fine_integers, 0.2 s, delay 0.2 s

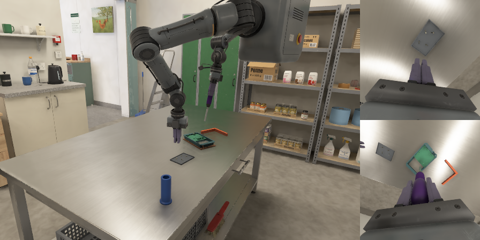R 354 -102 317, 10 12 -99, 64 -77 -2, 34. L 319 230 126, 1 -2 -100, -89 -46 0, 6. Base. Camera -387 1042 561, 62 -73 -29, -76 -65 3
35435,-10233,31701,-28792,-10365,-2094,3414,31889,23001,12644,26733,-16338,301,600,0,0,0

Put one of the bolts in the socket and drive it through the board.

36484,-19379,31631,-28235,-10162,-3344,2416,30630,20973,12066,27129,-15859,-29,800,-2,-1,0
